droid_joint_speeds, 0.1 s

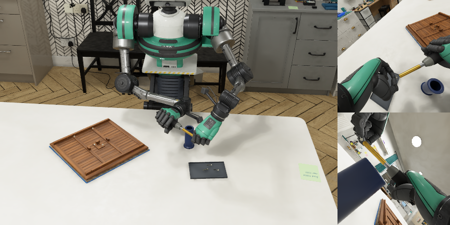R joints 40 1 -70 79 -65 -94 72, 551 4 102, 67 -55 -50, 59 -3 81, 0, tips 36 65 102, 20 37 70, 5 35 70, -9 29 69, -21 28 68. L joints 60 28 -34 66 70 -82 -15, 606 167 108, -31 -16 -94, -77 62 14, 0, tips 18 -39 106, 19 -51 108, 7 -45 64, -10 -43 57, -22 -41 52. Torso joints 232. Base. Camera 1855 156 1027, -84 -7 -53, -9 100 0

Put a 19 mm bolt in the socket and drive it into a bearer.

[0.03, -0.02, -0.02, -0.07, -0.04, 0.04, 0.04, 1.00, 0.000, 0.000, 0.000, 0.000, 0.000, 0.000, 0.000, 0.000, 0.000, 0.000, 0.000, 0.000, 0.000, 0.000, 0.000, 0.00, 0.00, 0.00, 0.01, 0.00, 0.00, 0.01, 1.00, 0.000, 0.000, 0.000, 0.000, 0.000, 0.000, 0.000, 0.000, 0.000, 0.000, 0.000, 0.000, 0.000, 0.000, 0.000, 0.000, 0.000, 0.000, 0.00]
